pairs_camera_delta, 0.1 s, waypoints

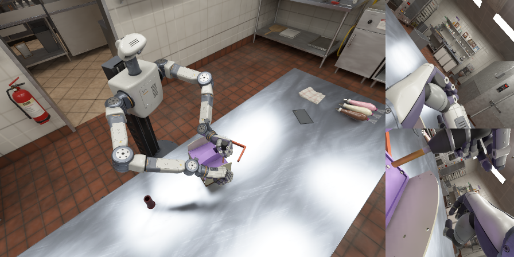R 184 285 975, 56 78 27, 83 -53 -17, 3, tips 18 34 106, 18 60 108, 7 43 74, -10 40 66, -21 39 59. L 172 135 944, 0 73 -68, -99 8 8, 0, tips 18 -29 123, 22 -41 122, 6 -41 122, -10 -39 74, -22 -38 72. Base. Camera 1075, -7 -66 -75

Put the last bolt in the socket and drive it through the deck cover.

R: position x=+0 y=+0 z=+1 rotation rx=-0.2 ry=-0.3 rz=-0.1 thumb thumb_x=+0 thumb_y=+0 thumb_z=+0 index index_x=+0 index_y=+0 index_z=+0 middle middle_x=+0 middle_y=+0 middle_z=+0 ring ring_x=+0 ring_y=+0 ring_z=+0 little little_x=+0 little_y=+0 little_z=-1 | L: position x=+1 y=-1 z=-1 rotation rx=+0.4 ry=-0.2 rz=+0.0 thumb thumb_x=+1 thumb_y=-3 thumb_z=+0 index index_x=-2 index_y=+3 index_z=-2 middle middle_x=+0 middle_y=+0 middle_z=+0 ring ring_x=+0 ring_y=-1 ring_z=-8 little little_x=+0 little_y=-2 little_z=-13 | base forward=+1 left=+0 turn_left=+0.1
